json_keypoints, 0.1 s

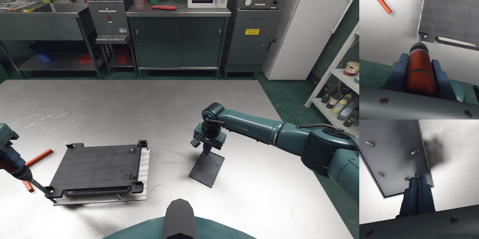R 532 -111 794, 1 0 -100, 53 85 1, 2. L 345 424 1003, 0 1 -100, 3 -100 -1, 34. Base. Head 0 44. Camera 111 0 1381, 72 0 -69, 0 -100 0
{"right": {"points": [530.2, -111.0, 914.3, 526.2, -119.9, 794.2, 537.6, -101.6, 794.4]}, "left": {"points": [345.2, 423.5, 1123.0, 346.2, 397.2, 1002.8, 344.6, 451.3, 1003.1]}, "base": [0.0, 0.0, 0.000], "head": [0.001, 0.767]}

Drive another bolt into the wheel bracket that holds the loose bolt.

{"right": {"points": [522.5, -119.9, 927.1, 499.0, -109.8, 809.2, 512.4, -89.7, 810.8]}, "left": {"points": [344.3, 423.9, 1119.0, 345.2, 402.1, 998.9, 343.8, 446.2, 999.0]}, "base": [0.0, 0.2, 0.000]}
